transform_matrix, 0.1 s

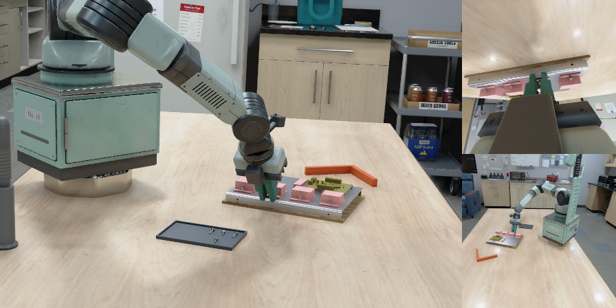R 357 214 37, -23 53 -82, -90 -43 -2, 11. Camera 1439 -890 502, -71 66 -24, 67 74 4
matrix: 0.361 -0.903 -0.234 0.357 -0.733 -0.430 0.527 0.214 -0.577 -0.019 -0.817 0.037; gripper: 0.011

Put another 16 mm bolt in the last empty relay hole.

matrix: 0.360 -0.903 -0.234 0.358 -0.732 -0.429 0.529 0.215 -0.578 -0.020 -0.816 0.038
